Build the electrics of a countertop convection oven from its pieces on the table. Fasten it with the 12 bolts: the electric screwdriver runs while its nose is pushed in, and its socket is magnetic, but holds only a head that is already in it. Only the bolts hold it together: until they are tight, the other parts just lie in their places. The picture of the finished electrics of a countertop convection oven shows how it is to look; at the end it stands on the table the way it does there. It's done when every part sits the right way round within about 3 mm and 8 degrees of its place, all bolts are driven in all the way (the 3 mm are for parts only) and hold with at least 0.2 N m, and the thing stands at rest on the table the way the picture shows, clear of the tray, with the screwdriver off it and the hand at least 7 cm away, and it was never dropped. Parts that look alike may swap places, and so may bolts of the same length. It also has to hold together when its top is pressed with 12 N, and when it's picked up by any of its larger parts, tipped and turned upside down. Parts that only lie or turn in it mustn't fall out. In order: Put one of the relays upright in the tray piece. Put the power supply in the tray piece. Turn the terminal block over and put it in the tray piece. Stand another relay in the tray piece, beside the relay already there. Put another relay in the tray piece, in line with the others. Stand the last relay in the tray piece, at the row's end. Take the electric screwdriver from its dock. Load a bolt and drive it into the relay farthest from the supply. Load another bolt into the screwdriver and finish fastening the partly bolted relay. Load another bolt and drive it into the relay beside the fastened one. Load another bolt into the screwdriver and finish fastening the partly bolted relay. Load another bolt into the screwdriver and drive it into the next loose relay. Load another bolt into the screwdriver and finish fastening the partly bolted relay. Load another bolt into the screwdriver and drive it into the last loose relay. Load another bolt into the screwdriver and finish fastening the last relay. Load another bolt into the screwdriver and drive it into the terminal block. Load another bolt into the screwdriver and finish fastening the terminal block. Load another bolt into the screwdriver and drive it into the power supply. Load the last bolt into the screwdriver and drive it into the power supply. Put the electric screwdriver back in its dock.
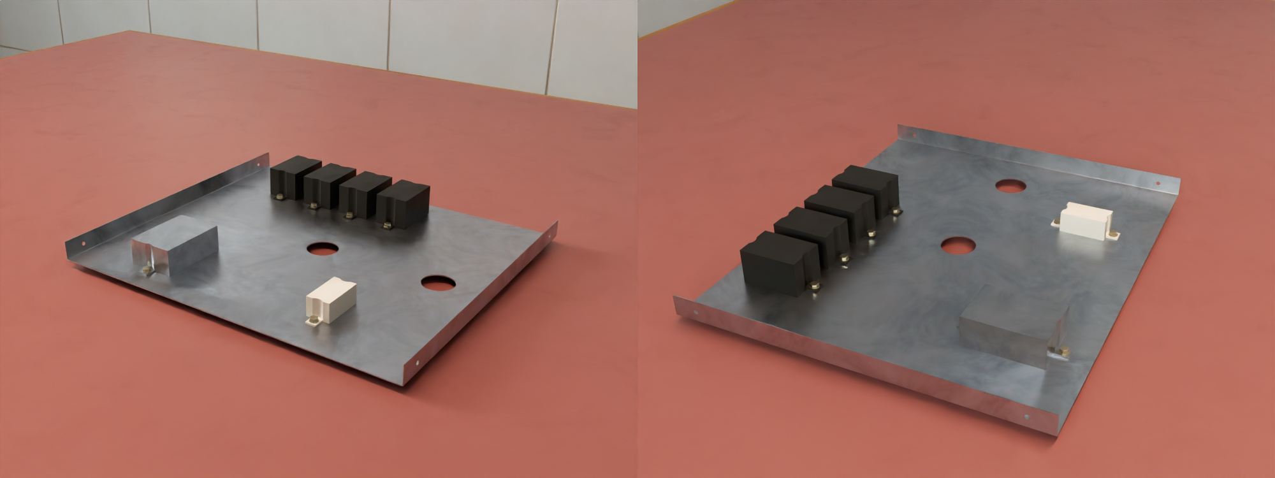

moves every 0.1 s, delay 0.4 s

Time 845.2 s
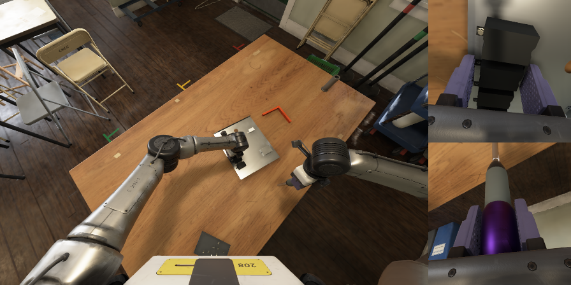C569 R581630262509596475593501537036e650578238 L533694309500600500588500548056e463615285 E500569

R500475500e500476499 L500476500e501475496
R500483501 L500484500e502482495
R500492501 L500492500
hold
hold
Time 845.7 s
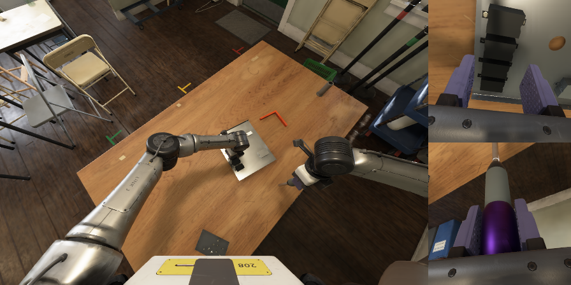C568 R578626263509596475593501537036e647573239 L529691309499600500588500548056e459611286 E500569

L499499500
hold
L500500500
hold
hold
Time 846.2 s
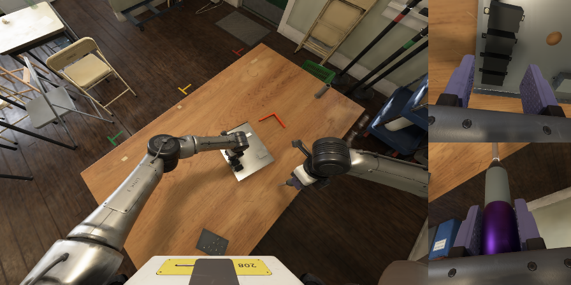C569 R577631262509596475593501537036e646578238 L528695308500600500588500548056e458615284 E500569

hold
hold
hold
hold
hold
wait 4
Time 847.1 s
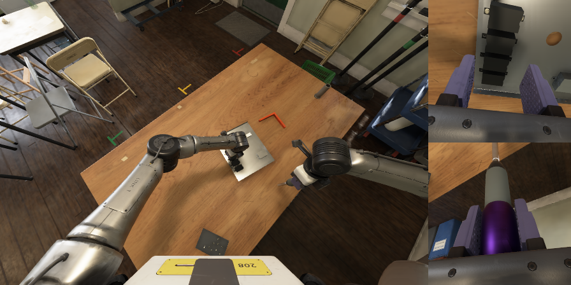C569 R577631262509596475593501537036e646578238 L528696308500600500588500548056e458615284 E500569

hold
hold
hold
hold
hold
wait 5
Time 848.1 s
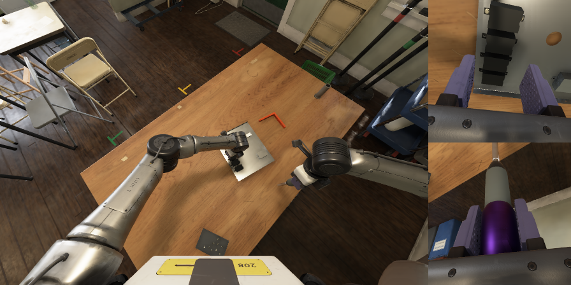C569 R577631262509596475593501537036e646578238 L528696308500600500588500548056e458615284 E500569

hold
hold
hold
hold
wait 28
L500500500500500500460
